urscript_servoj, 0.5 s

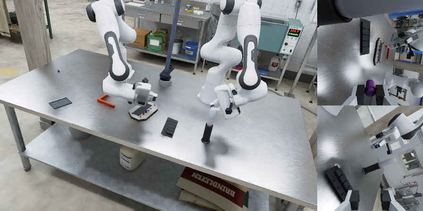R joints 3 38 31 114 82 63 -27, 488 96 167, -33 93 -15, 42 29 86, 30. L joints 2 1 -35 156 66 70 -71, 402 413 156, 29 -83 -48, 8 -48 87, 15. Camera 1554 472 842, -80 -26 -54, -36 93 8
servoj([0.0459, 0.6611, 0.5349, 1.9933, 1.4337, 1.1065, -0.4688]) # right
rq_move(158) # right
servoj([0.0309, 0.0236, -0.6194, 2.7210, 1.1520, 1.2166, -1.2409]) # left
rq_move(207) # left

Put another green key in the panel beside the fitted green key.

servoj([0.0266, 0.7530, 0.5571, 1.9092, 1.4576, 1.2049, -0.4845]) # right
servoj([0.2105, 0.1703, -0.5433, 2.7181, 1.5709, 1.4781, -1.4121]) # left
rq_move(255) # left
